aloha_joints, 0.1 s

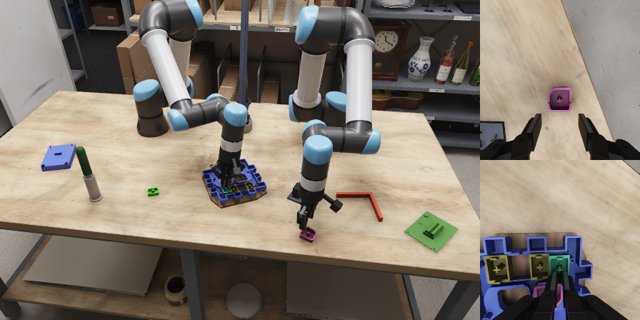R joints 37 25 102 125 99 10, 469 5 69, 6 -13 -99, 45 -88 15, 7. L joints -1 21 106 128 90 66, 629 295 79, -1 0 -100, 92 -39 -1, 54. Camera 1449 198 917, -79 -11 -60, -14 99 0
[-0.017, 0.375, 1.855, 2.233, 1.573, 1.148, 0.63, 0.638, 0.435, 1.788, 2.185, 1.721, 0.173, 0.08]

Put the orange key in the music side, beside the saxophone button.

[-0.017, 0.375, 1.855, 2.232, 1.573, 1.148, 0.63, 0.637, 0.442, 1.792, 2.197, 1.721, 0.171, 0.01]
